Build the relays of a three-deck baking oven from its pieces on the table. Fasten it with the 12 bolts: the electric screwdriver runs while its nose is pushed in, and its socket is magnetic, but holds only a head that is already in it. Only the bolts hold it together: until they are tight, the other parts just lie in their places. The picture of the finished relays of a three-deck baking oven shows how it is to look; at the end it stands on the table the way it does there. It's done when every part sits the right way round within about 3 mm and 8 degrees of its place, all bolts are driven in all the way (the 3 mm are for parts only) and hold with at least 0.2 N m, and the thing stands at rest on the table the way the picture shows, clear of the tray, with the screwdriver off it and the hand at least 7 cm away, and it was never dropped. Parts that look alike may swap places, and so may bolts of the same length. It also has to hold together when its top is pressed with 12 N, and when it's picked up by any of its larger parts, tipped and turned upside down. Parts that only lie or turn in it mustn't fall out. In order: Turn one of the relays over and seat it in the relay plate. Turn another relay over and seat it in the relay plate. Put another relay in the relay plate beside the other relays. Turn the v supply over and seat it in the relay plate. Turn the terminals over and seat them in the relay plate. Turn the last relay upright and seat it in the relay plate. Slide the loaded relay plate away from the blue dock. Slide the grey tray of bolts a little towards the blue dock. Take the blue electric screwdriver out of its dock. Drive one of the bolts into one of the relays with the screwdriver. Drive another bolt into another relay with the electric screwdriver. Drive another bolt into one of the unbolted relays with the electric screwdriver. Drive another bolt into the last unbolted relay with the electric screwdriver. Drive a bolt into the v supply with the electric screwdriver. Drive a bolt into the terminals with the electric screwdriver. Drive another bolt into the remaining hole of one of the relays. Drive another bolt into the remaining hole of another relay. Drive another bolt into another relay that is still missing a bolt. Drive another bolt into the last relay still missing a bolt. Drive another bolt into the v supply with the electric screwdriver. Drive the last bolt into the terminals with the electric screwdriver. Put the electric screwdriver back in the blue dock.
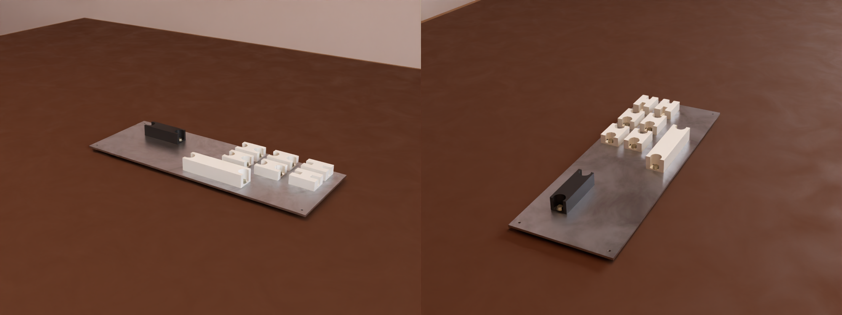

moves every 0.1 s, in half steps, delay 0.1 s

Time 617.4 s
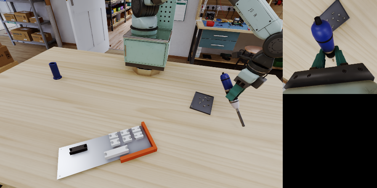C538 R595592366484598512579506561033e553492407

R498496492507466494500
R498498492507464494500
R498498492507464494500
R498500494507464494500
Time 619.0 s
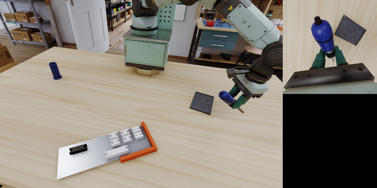C538 R593595360490598515480483597033e543501398

R498506492504464493500
R500506492504464493500
R502506491504464493500
R500506492504464493500
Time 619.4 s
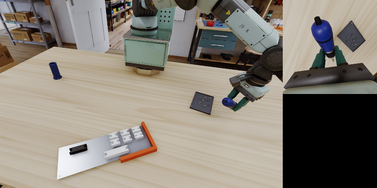C538 R593597358492598516453482586033e542504397

R500504492504464493500
R498506492502464491500
R498506492502464491500
R500506494504464491500
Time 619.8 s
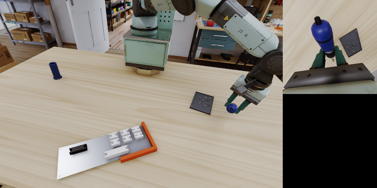C538 R593599357493598517430483570033e541508395

R500504494504466493500
R500504494502466493500
R500504494502464491500
R500504494502464491500
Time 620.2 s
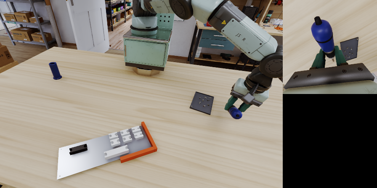C538 R593600355494598518413486548033e540511394

R500502492502464491500
R500502494504464491500
R498502494504464491500
R499502496502464491500
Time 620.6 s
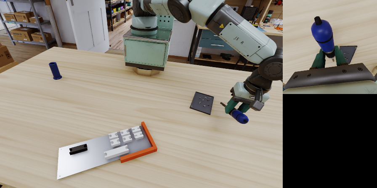C538 R593601354496598519403492522033e539514394

R499504498502464491500
R500508500504468491500
R499516498504476493500
R499518498501486498500
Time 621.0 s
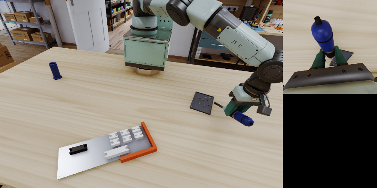C538 R593603353497598520400498495033e538516393

R501510502500492500500
R500500500
hold
hold
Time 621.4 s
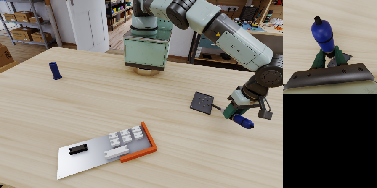C538 R593605353497598520401500488033e538519393

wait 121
R498498499500502500500
R485504500500506500500
R476508502500508500500
R482510503
R495510503502502499500
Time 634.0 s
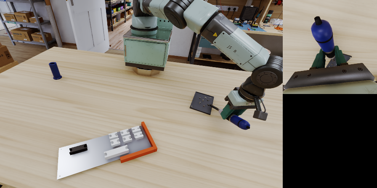C538 R590607353498598520400500491033e535518392

R499510502
R499508502
R499504502
R501502502
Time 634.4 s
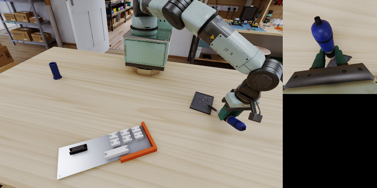C538 R589609354498598522400500492033e535519391

R501502504
R501500504496500499500
R499502502
R499502504
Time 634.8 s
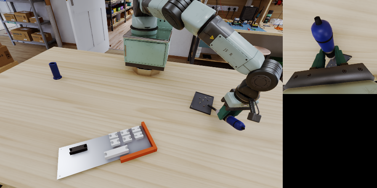C538 R589609355498597522400500492033e534518391

R500506506500500500500
R502508506502500501500
R502510506504500501500
R502510506504500501500
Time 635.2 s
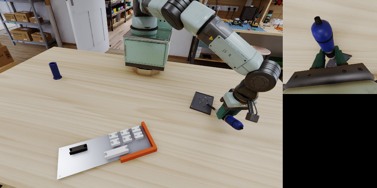C538 R589610357498597525400500493033e534519391

R500508506
R500504508
R498502509
R498502509
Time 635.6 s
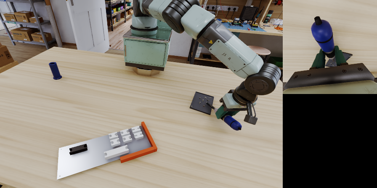C538 R589611359498596529400500492033e535521391

R498502509e487494497
R501502510
R499502513
R499502511
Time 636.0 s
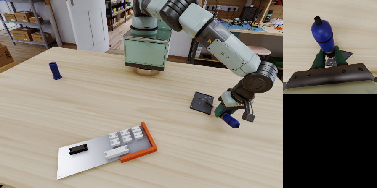C538 R589611361498596529400500493033e533520391

R499504511
R501502510
R501502510496500499500
R501502510
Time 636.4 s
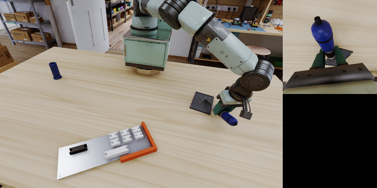C538 R588611364498596529400500493033e531518390

R501502512
R501502510
R499502511
R498502509
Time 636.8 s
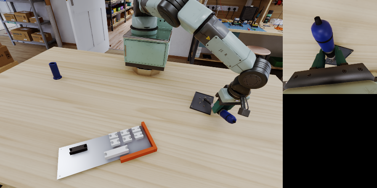C538 R588611367498596529400500493033e530516390

R499502511
R499502511
R501502510
R500502508
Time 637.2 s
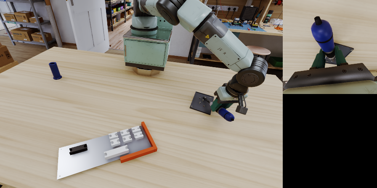C538 R588611370498596529400500493033e529515390

R499502511
R499502511
R501502510
R501502510
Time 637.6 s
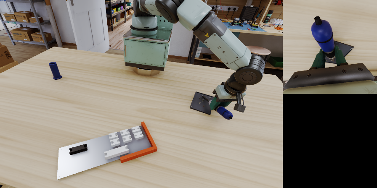C538 R588611372498596529400500493033e528513390

R499502511
R499502511
R499502511
R501502510496498501500
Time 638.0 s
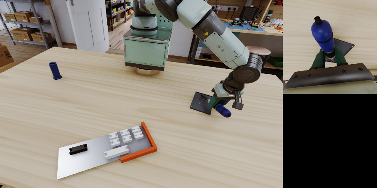C538 R588611375498596529400500493033e528512390

R505502509496494501500
R512502507496488499500
R520502505496482499500
R524502506496478499500
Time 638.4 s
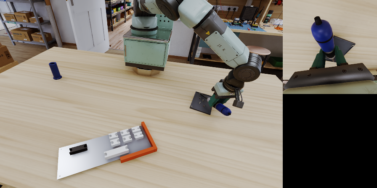C538 R589611377496596529401500488033e529511391

R526502505496476499500
R524500506496474499500
R525500510496474499500
R524500512495474497500
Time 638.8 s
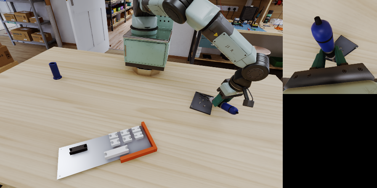C538 R594611379491595529405500470033e535514392

R522502513496476499500
R522502513496476499500
R520502513495476497500
R521500515495474497500
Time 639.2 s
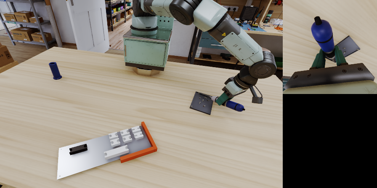C538 R599611382486595526412500453033e541515394

R519502518497476497500
R518502520497476497500
R510502516497482497500
R506500513495488497500
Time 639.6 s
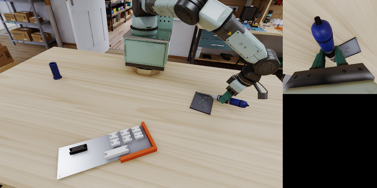C538 R602611386481596523422500437033e546516396

R502502508497494497500
R500502506
hold
R497502503
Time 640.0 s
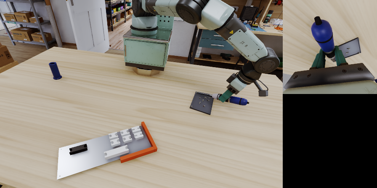C538 R603611388480596521427500432033e547515397

R497504503
R497504503
R497504505
R495504505
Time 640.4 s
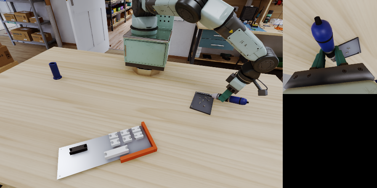C538 R602611388480596521427500432033e546514397

R493504506
R493504506
R491504506
R492504508
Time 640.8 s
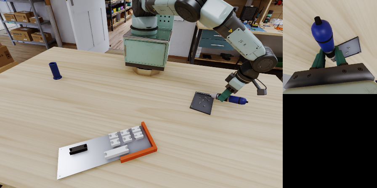C538 R602611388481596520427500432033e545513396

hold
hold
R494506508
hold
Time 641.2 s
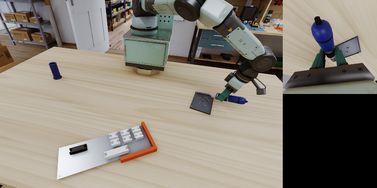C538 R601611389481596520427500432033e545512396

hold
hold
R501500502
R505494497
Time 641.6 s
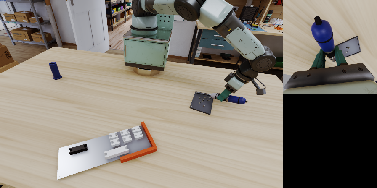C538 R601611389481596520427500432033e545512396

R504494499
hold
hold
hold
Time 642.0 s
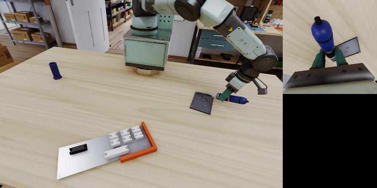C538 R602610388481596520427500432033e545512396

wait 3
R500496500
R502482499
R503466497
R503468497
R501486498
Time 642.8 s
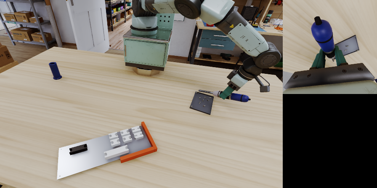C538 R602606388481596520426500432033e545511397

hold
hold
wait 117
R490502509503504503500
R477510521510510508500
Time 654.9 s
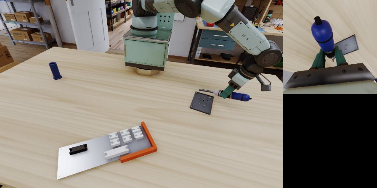C538 R602605388481596520426500432033e545510397

R466514521513518509500
R462512512511526510500
R465504495504530507500
R473496478499532502500
